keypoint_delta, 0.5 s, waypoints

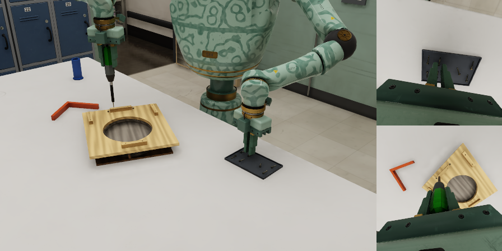R -268 417 1263, 1 100 1, 96 0 -27, 30. L 188 612 1021, 0 100 0, 61 0 -79, 9. Base. Camera 1402, 0 46 89, 100 0 0

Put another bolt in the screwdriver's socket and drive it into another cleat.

R500502499513500496485500504 L508504509506500495500501502
